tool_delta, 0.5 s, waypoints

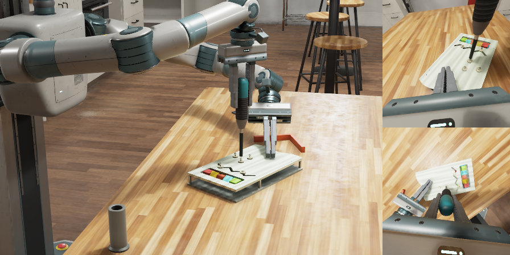R 135 503 1710, 0 100 0, -91 0 -42, 35. L 224 665 1738, -6 61 -79, -100 0 7, 4. Base. Camera 720, 0 32 95, 100 1 0

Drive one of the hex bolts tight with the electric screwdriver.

R500500499500500500465 L496500502500499500503 B500500500
